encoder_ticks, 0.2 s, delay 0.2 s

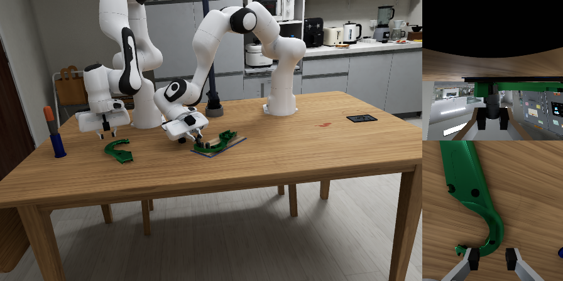R joints 37 6 -53 163 21 14 -53, 392 -486 82, 1 0 -100, 30 -95 0, 34. L joints 61 47 6 98 -64 74 -35, 435 -117 50, 67 53 -53, -62 79 0, 17. Camera 1608 -130 519, -92 6 -38, 9 99 -7
2474,2116,1447,3906,2289,2202,1439,34,2743,2585,2112,3164,1322,2894,1654,17

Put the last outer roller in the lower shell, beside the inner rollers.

2475,2116,1447,3906,2288,2202,1440,34,2744,2597,2111,3158,1319,2888,1657,0
